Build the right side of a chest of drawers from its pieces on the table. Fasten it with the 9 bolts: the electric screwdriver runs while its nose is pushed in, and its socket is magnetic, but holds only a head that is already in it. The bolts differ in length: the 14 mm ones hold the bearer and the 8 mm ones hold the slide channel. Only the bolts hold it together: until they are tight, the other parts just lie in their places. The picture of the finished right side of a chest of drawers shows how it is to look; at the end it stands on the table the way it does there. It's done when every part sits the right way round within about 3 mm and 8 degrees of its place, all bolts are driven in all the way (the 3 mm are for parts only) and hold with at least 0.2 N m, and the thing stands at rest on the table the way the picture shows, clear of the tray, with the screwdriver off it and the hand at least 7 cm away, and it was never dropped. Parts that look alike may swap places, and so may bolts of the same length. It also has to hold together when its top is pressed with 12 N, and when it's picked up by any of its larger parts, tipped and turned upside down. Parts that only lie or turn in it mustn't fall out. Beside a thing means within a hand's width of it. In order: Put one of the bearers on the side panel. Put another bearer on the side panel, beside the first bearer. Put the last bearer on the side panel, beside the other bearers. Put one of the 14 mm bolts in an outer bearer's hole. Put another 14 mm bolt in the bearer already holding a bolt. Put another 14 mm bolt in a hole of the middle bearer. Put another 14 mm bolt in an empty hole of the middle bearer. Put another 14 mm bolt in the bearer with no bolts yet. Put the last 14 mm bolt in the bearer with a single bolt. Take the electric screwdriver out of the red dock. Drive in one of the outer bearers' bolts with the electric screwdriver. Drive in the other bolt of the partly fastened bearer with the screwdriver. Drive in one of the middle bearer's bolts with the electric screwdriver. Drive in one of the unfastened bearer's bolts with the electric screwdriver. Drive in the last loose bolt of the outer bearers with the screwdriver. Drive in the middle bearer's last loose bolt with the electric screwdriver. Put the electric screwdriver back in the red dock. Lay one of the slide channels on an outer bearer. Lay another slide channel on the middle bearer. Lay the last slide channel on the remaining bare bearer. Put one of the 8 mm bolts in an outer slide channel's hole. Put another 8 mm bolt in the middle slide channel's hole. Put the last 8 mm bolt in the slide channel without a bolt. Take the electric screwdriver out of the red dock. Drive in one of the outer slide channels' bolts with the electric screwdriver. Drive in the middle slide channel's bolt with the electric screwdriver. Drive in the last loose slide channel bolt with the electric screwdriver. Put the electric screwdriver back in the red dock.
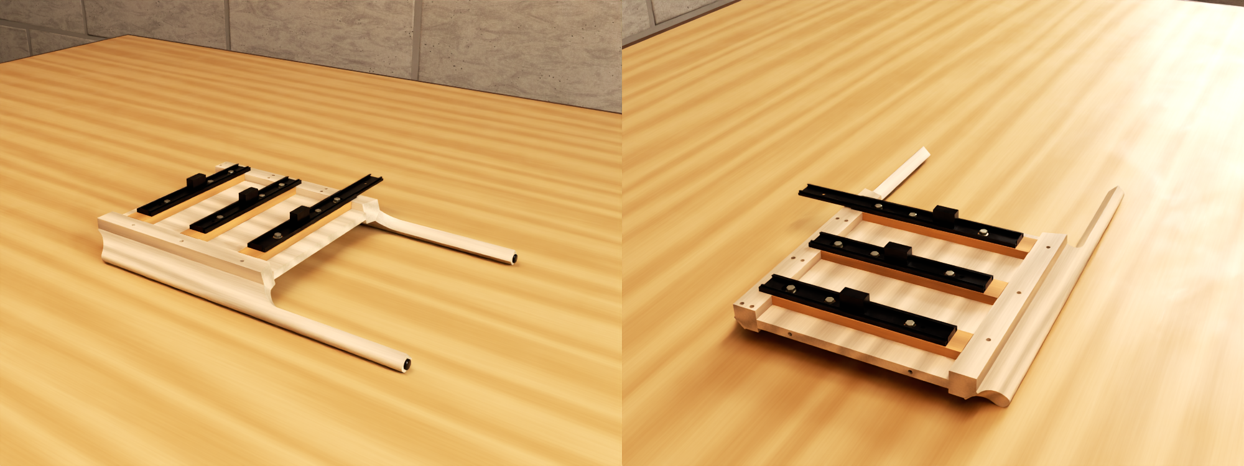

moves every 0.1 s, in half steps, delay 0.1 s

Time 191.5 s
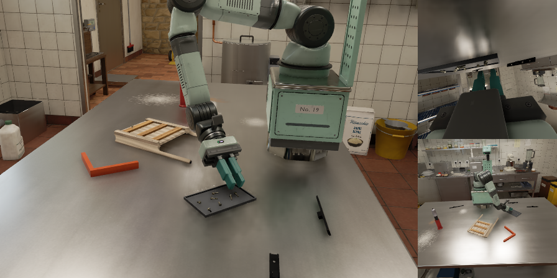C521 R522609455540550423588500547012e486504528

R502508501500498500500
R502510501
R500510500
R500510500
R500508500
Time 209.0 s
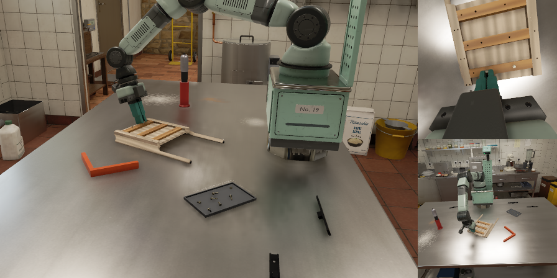C521 R444608564532593482449500414006e489502570

hold
hold
hold
R500490500
R500476500
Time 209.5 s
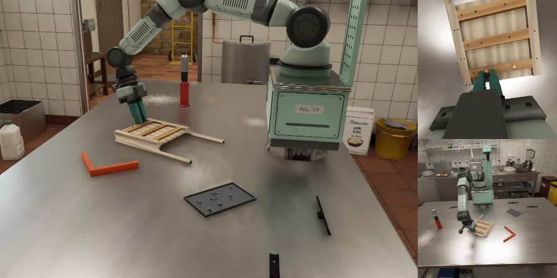C521 R444608564532593482449500414013e489502570

R505458483501510496500
R515446456506522490500
R525444432511534483500
R530450417515544478500
R536460404518550475500
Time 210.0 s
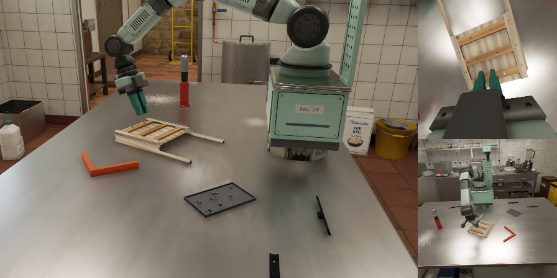C521 R448596554536591481434510425013e491493566

R539470401521550474500
R542474398524550473500
R543476397526548472523
R547482396531548471500
R553488394533548472500e505488412
